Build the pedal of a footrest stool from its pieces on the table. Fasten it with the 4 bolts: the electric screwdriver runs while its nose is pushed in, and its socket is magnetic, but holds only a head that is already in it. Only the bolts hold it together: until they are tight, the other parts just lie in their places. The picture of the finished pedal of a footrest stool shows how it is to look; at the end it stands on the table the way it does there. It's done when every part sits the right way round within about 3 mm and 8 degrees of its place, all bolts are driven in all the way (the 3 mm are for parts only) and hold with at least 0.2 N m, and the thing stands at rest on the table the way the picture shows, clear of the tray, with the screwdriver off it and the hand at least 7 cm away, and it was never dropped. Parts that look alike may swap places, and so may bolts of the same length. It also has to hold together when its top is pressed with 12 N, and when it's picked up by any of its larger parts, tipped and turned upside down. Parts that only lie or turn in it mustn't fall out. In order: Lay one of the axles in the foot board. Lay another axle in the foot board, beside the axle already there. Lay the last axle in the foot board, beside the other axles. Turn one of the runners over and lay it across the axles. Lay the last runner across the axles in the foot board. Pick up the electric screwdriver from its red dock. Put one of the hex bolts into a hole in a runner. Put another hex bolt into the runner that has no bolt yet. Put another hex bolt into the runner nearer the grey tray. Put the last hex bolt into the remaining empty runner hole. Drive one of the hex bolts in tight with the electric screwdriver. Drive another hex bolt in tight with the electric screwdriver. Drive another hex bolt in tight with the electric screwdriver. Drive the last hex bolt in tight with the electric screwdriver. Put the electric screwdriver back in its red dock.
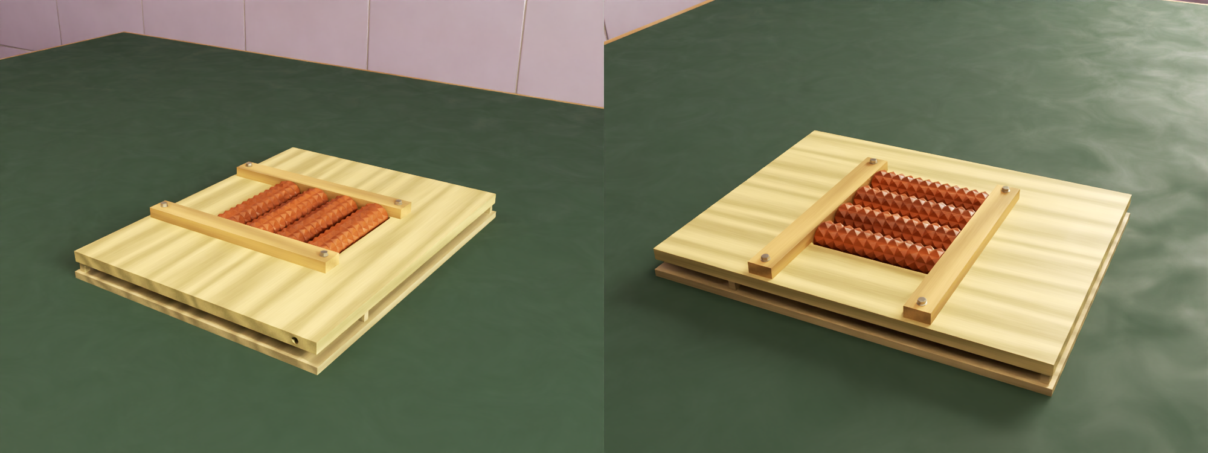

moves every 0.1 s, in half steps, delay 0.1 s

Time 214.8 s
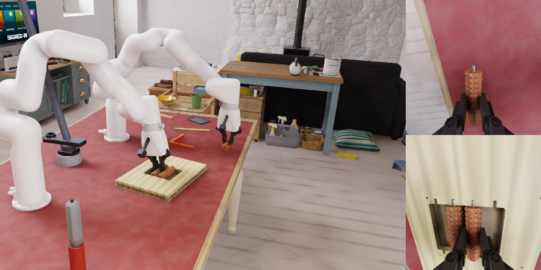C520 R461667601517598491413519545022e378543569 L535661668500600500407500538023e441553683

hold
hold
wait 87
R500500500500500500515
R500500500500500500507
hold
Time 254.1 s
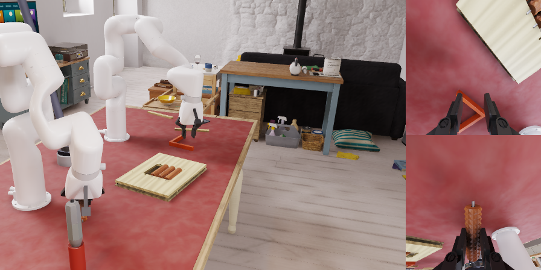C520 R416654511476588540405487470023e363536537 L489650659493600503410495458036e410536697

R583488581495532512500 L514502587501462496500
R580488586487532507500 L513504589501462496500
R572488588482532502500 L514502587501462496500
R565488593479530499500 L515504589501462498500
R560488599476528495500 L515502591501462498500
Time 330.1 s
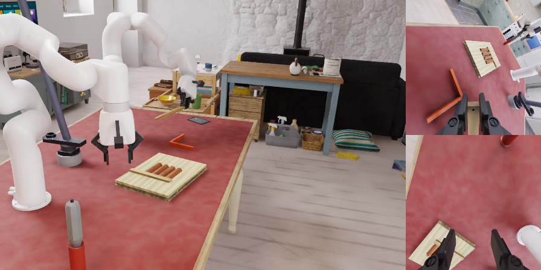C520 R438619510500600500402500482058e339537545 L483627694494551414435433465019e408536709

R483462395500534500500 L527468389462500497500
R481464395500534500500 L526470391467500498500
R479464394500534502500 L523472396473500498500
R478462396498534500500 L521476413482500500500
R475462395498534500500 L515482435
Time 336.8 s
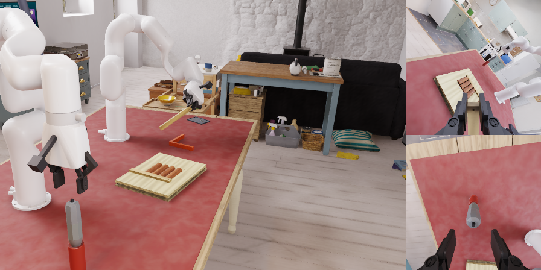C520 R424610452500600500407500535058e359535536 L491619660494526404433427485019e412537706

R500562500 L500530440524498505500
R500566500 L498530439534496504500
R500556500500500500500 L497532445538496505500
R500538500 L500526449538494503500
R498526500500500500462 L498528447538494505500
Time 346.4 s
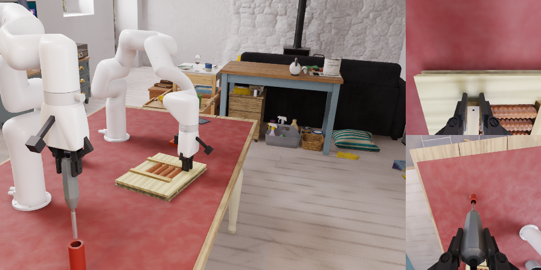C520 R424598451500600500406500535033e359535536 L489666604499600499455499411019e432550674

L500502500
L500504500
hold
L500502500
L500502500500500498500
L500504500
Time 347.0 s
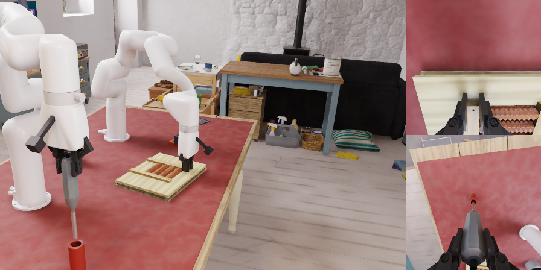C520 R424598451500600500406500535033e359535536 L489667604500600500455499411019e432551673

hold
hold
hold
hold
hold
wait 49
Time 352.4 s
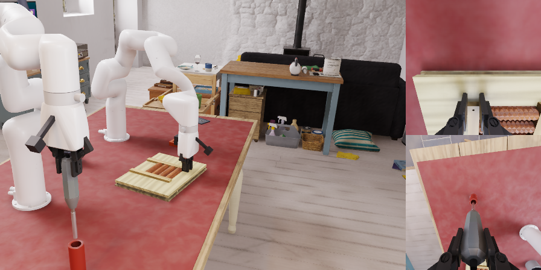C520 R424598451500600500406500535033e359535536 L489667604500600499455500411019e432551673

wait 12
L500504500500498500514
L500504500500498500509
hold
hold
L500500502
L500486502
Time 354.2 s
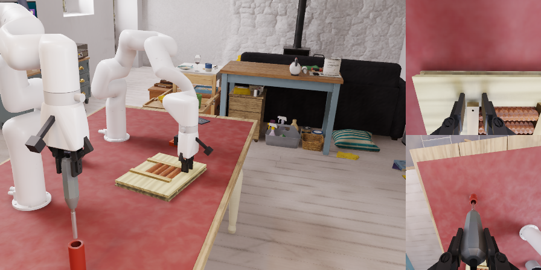C520 R424598451500600500406500535033e359535536 L489667603500600500456500410028e432551673

L501468504500500500485
L501442514500500498500
L502428533501496498500
L505430565505490497500
L507444591509486496500
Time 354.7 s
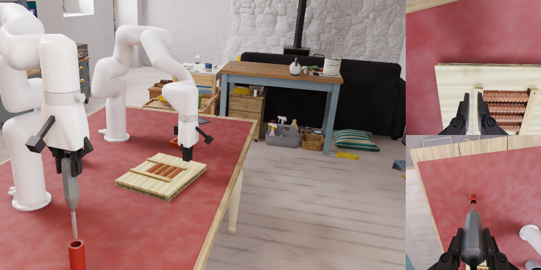C520 R424598451500600500406500535033e359535536 L490653611502600501458502409013e425544680

L507468607513480493500
L506478614514474489500
L506490614516472488500
L510494619517470486500
L509498615515470484500
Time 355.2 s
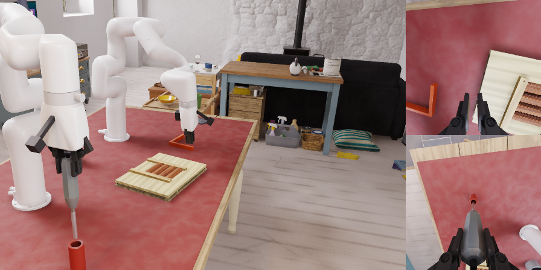C520 R424598451500600500406500535033e359535536 L492648640510598514481516403013e413538691

L508500611513470485500
L509500615513470485500
L509500615512472483500
L509500617512472481500
L510502613512472481500
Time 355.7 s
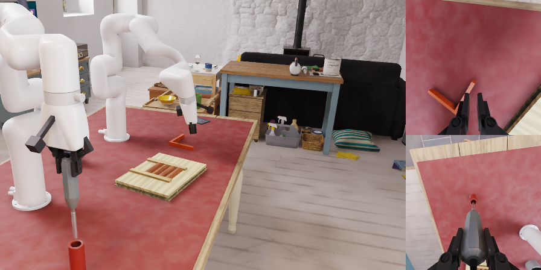C520 R424598451500600500406500535033e359535536 L494648669519594528509527404013e405535699

L511502615510470481500
L510504611508472482500
L511504617508472480500
L511506615507474478500
L512504612507474478500
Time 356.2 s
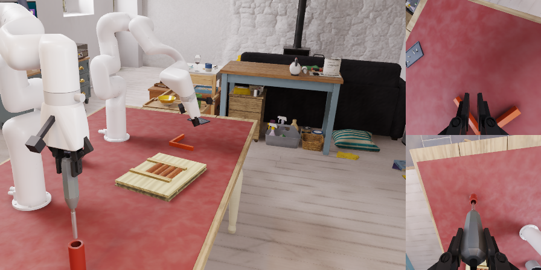C520 R424598451500600500406500535033e359535536 L497649700527587541538529412013e400535704

L512506612505474478500
L513506614505474476500
L511506615505474476500
L513504614502474475500
L515504614502476475500
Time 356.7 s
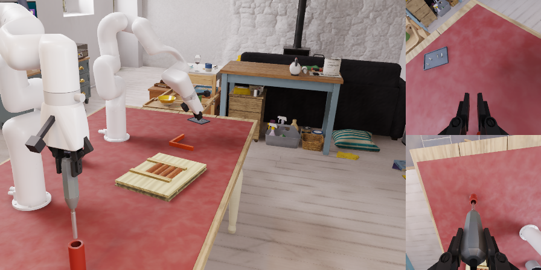C520 R424598451500600500406500535033e359535536 L500650729533580551563522425013e402535705

L515506616500476475500
L514508612501478477500
L515510614501478477500
L514516612499480478500
L513526606497482480500
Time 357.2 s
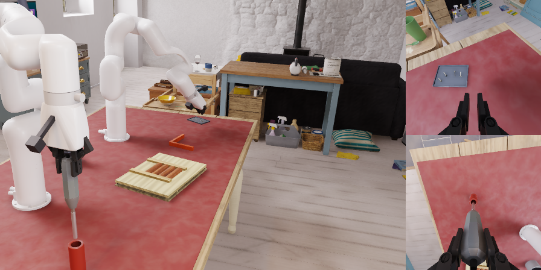C520 R424598451500600500406500535033e359535536 L504653758538572558580507440013e414537709

L512538602499486486500
L509552580500492492500
L508558560501496494500
L505554528
L502540510
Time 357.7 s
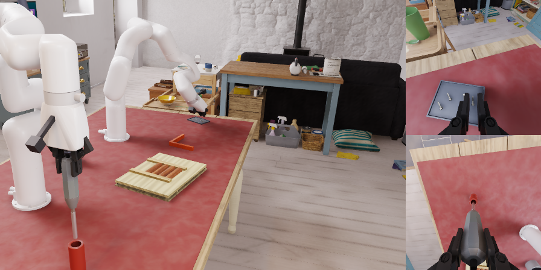C520 R424598451500600500406500535033e359535536 L506664777539570560584500446013e430543714

L502518501
hold
hold
hold
Le491498512
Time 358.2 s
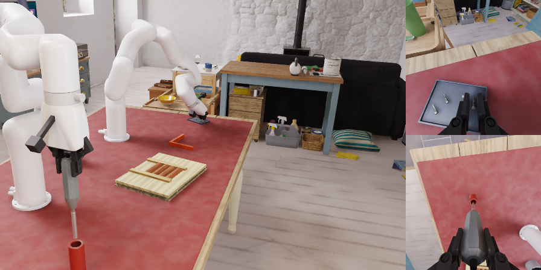C520 R424598451500600500406500535033e359535536 L506668777539569560584499446013e434546715

hold
hold
hold
hold
hold
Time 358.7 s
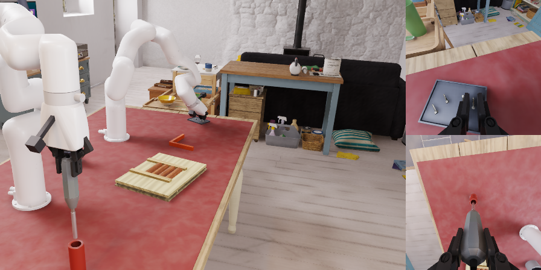C520 R424598451500600500406500535033e359535536 L506668777539569560584499446013e433546717

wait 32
L500502500
L500506498
L500510498
L500510500
L500508502
L500506500
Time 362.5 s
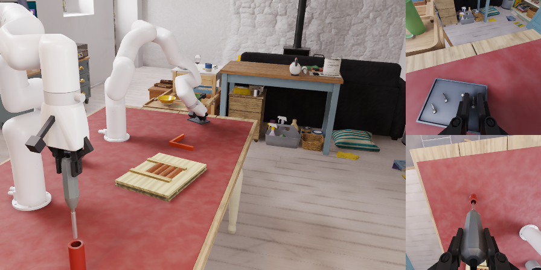C520 R424598451500600500406500535033e359535536 L506670777539569560584499446013e434547717

hold
L500504500
hold
L500504500500500500487
hold
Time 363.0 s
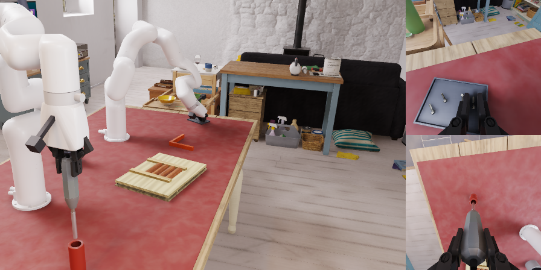C520 R424598451500600500406500535033e359535536 L506671777539569560584499446013e435547718

hold
hold
hold
hold
hold
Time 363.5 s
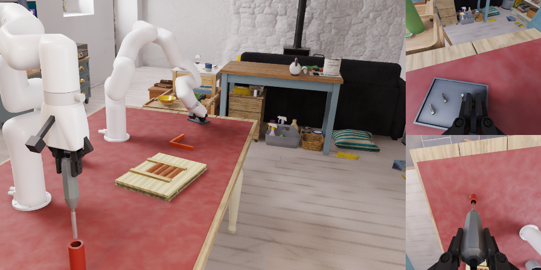C520 R424598451500600500406500535033e359535536 L506671777539569561584500446006e435547718

L500494498
L500482498
L502472501
L501474504
L500482500
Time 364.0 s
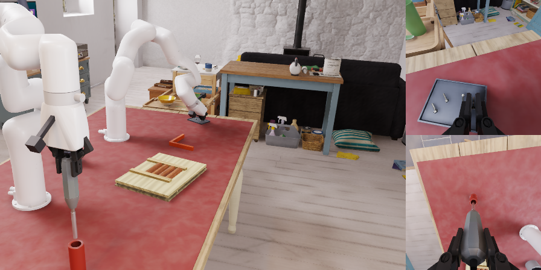C520 R424598451500600500406500535033e359535536 L506668777539569560584499446006e433545717

hold
hold
hold
hold
Le479498532
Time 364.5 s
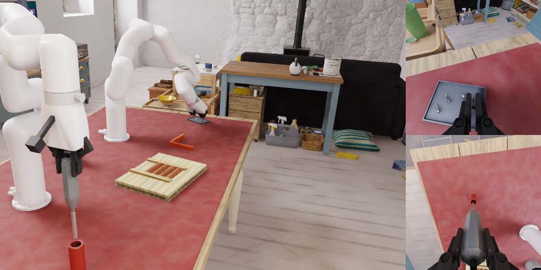C520 R424598451500600500406500535033e359535536 L506665777539569560584499446006e431545716

hold
hold
L503498495
hold
L500500500
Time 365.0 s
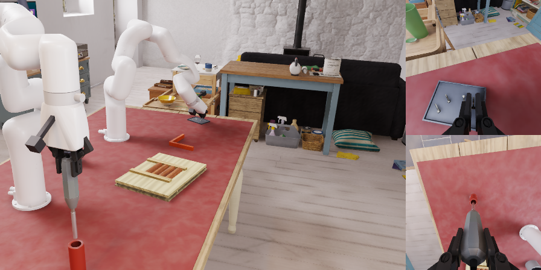C520 R424598451500600500406500535033e359535536 L506665777539569560584499446006e428544720

hold
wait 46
L499488496
L498470492
L494454473500500502500
L488454449501500506500
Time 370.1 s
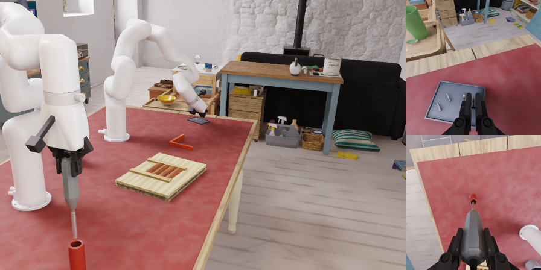C520 R424598451500600500406500535033e359535536 L506661776539569561584500446006e424542717

L481466420502502510500
L473480402503504514500
L466498393501504522500
L467504389500506527500
L469508386497506530500
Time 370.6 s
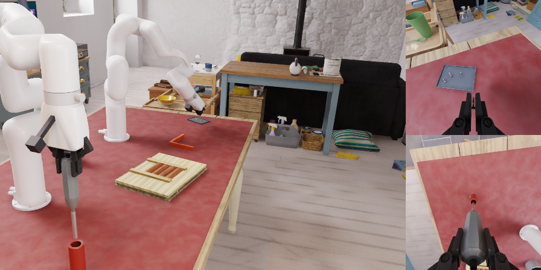C520 R424598451500600500406500535033e359535536 L499655753532573560582511443006e411536707

L475508387493506530500
L483506383489506533500
L488502388487506532500
L491502385485508530500
L498500385483506531500
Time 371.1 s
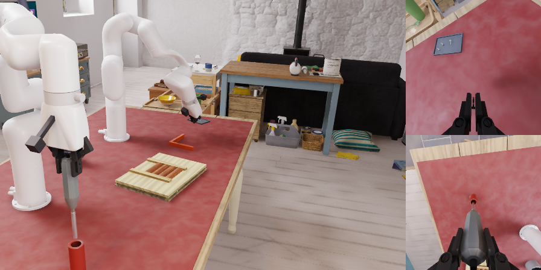C520 R424598451500600500406500535033e359535536 L494657724514584553572528437006e408536702

L498504385481506531500
L502504387480506529500
L505506382478506528500
L509504383477506526500
L511502382475506526500
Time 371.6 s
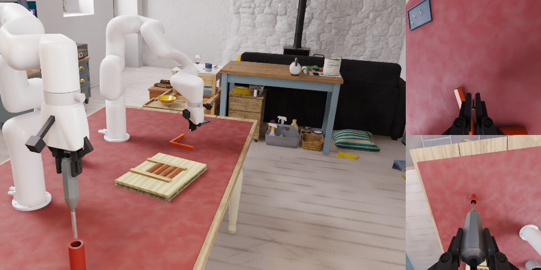C520 R424598451500600500406500535033e359535536 L493658694494593537560533427006e418538699

L511500382473506527500
L511498382473506525500
L512498384473506523500
L509498383473506523500
L506498388473504523500
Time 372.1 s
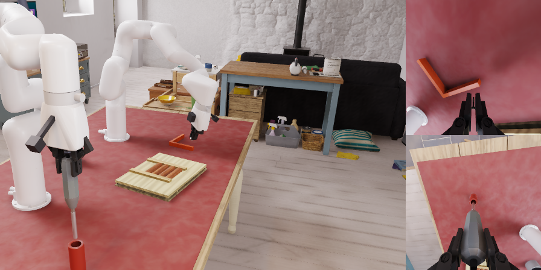C520 R424598451500600500406500535033e359535536 L495657663474595517548527416006e432544695

L503494384470504521500e558536494
L499490383468504522500
L496488388468502522500
L492486387470502520500
L487492386473502517500
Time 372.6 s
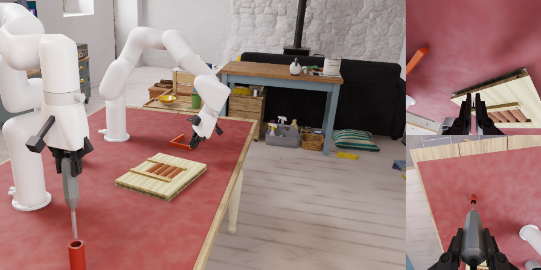C520 R424598451500600500406500535033e359535536 L494655636458591495540514410006e442551694

L487496384478502511500
L487512400485500508500
L492524422491500504500
L496536456
L495534481
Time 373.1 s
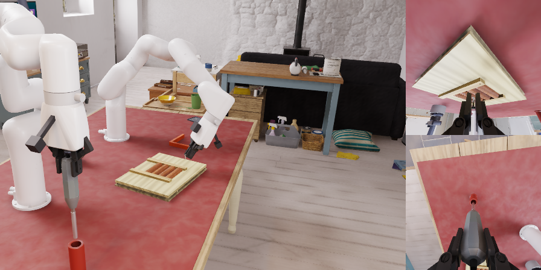C520 R424598451500600500406500535033e359535536 L491656609449584482538503407006e451561687

L499522496
hold
hold
hold
hold
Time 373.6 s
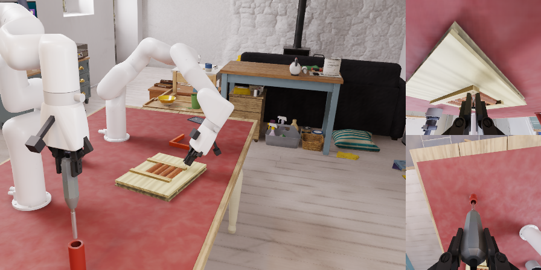C520 R424598451500600500407500535033e359535536 L490661606449584481538502407006e453563685

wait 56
L500502500
L500506500
L499508502
L499508502
hold
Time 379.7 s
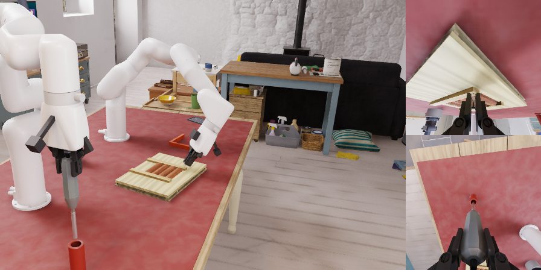C520 R424598451500600500406500535033e359535536 L490662607449584481538503407006e453563685

L500504500
L500504500
L500504500
L500502500
L500502500
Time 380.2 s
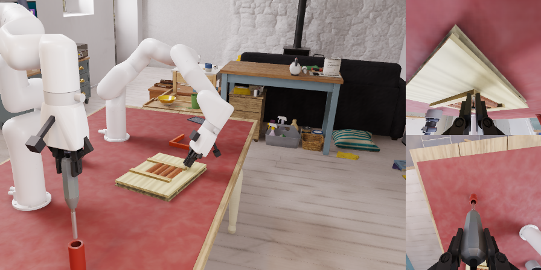C520 R424598451500600500406500535033e359535536 L490663607449584481538503408006e453564685

L500504500
L500504500
L500504500
hold
hold
hold
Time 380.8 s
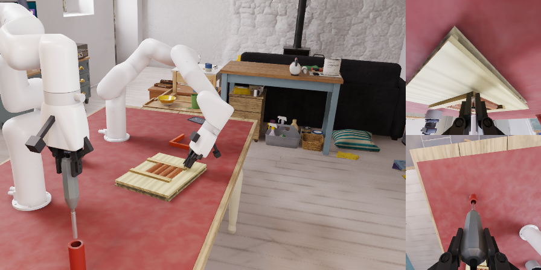C520 R424598451500600500406500535033e359535536 L490664607449584481538503408006e453564685

Le488492482
hold
hold
hold
hold
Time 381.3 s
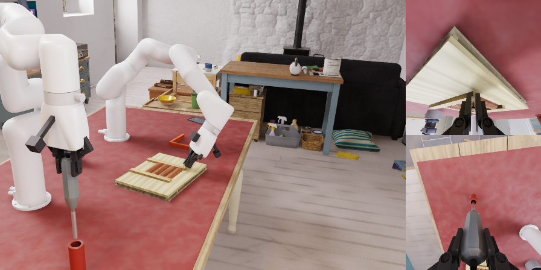C520 R424598451500600500406500535033e359535536 L490664607449584481538502408006e452563683

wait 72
L500502500
L500506500500500500514
L500506500500500500507
hold
hold
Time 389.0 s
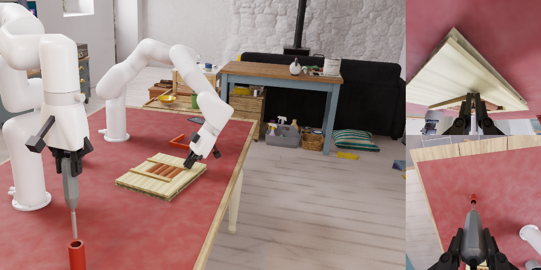C520 R424598451500600500406500535033e359535536 L490665607449584481538503408006e452564683

L500496500
L500482500
L501466504
L502456524
L499458549504498499500
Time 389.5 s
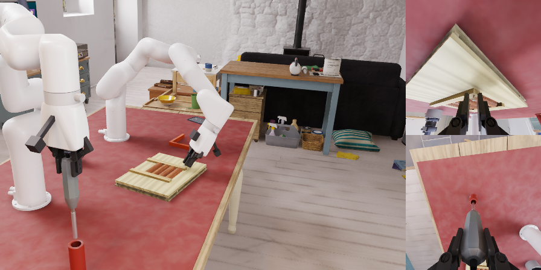C520 R424598451500600500406500535033e359535536 L490660607449584481538502408013e450560684

L500466580510494500500
L499474601516492498500
L503484616522486497500
L499490615528484497500
L499494615532482497500
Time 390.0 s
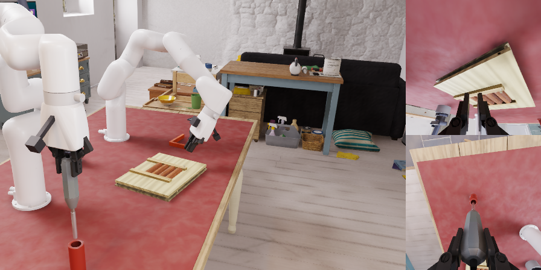C520 R424598451500600500407500535033e359535536 L490653631452587488545513412013e440549692

L501498617534480494500
L501500615533480492500
L500500613535480492500
L502502615535480490500
L501502615532480488500
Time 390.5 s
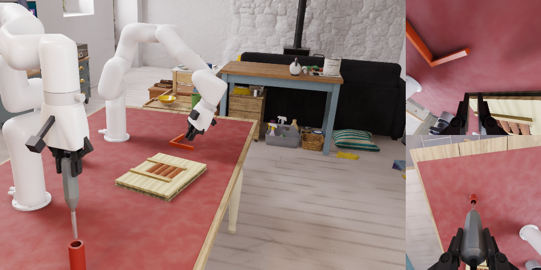C520 R424598451500600500406500535033e359535536 L490653661458590506562533429013e430543695

L500500615532480488500
L501500617532478488500
L502500611532480486500
L500500615531480484500
L502500613531480482500
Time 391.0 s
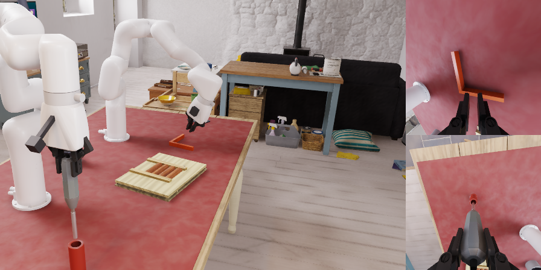C520 R424598451500600500406500535033e359535536 L490653688464591522576542450013e425540698

L502500613531480482500
L502500611531480482500
L500500615530480480500
L500502613528482481500
L502500613528482479500
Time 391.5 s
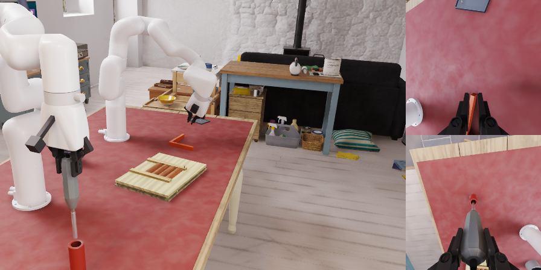C520 R424598451500600500406500535033e359535536 L490653717472587540589539477013e420538701

L503498610528482479500
L500500613527482477500
L500502613527482477500
L500504615527482475500
L504508614527484475500
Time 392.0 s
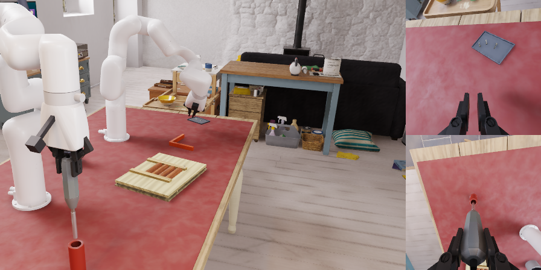C520 R424598451500600500406500535033e359535536 L490653750480579558598522503013e420539706

L502512613525486476500
L502522611522488478500
L501530609516492482500
L502546588510496489500
L501554566506498492500
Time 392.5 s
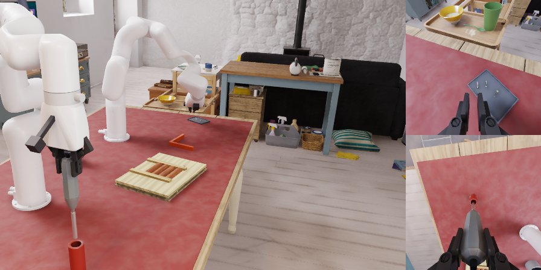C520 R424598451500600500406500535033e359535536 L490658778486571569598502517013e430543711

L503550532
L503536514
L504520501
hold
hold
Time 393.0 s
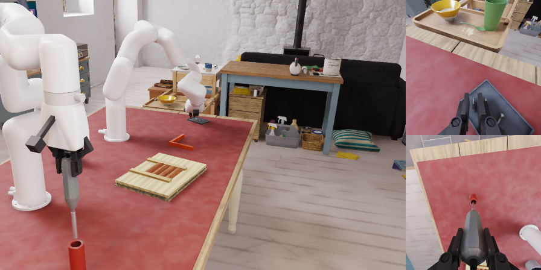C520 R424598451500600500406500535033e359535536 L490668785487570571598500518013e437547713

hold
Le511504477
hold
hold
hold
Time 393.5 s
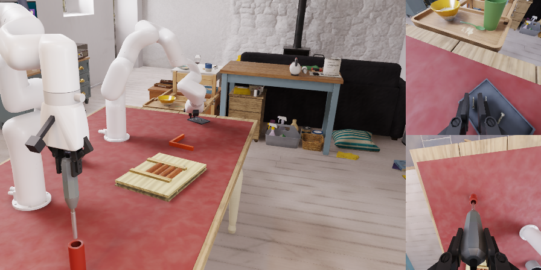C520 R424598451500600500406500535033e359535536 L490668785488570571598500517013e438547710

hold
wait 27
L500504500
L502508501
L502510500
L500508500
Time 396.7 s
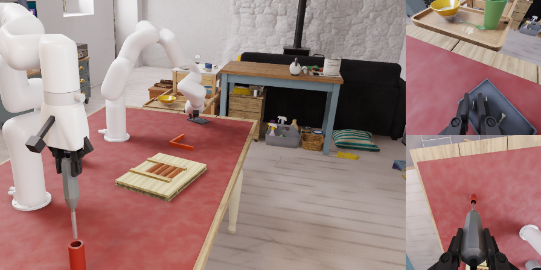C520 R424598451500600500406500535033e359535536 L491669785488570571598500518013e439548710

L500508500
L500506500
L500504500
hold
L500504500
L500504500500500500487
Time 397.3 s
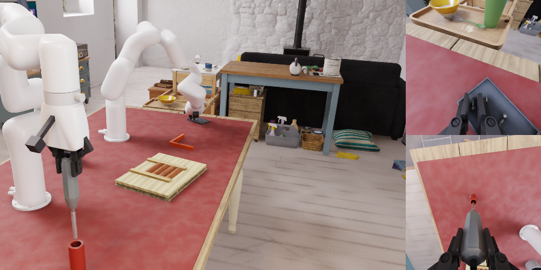C520 R424598451500600500406500535033e359535536 L491670785488570571598499518013e440549710

hold
hold
hold
hold
hold
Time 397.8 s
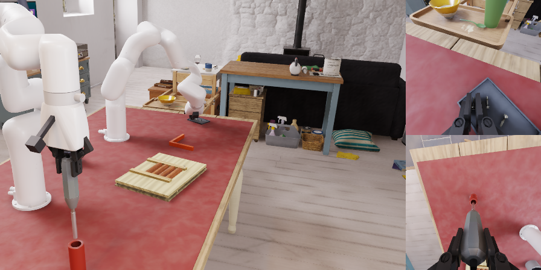C520 R424598451500600500406500535033e359535536 L490671785488569571598500518007e440549710

hold
hold
L502500500
L500490500
L500478500
L500472502
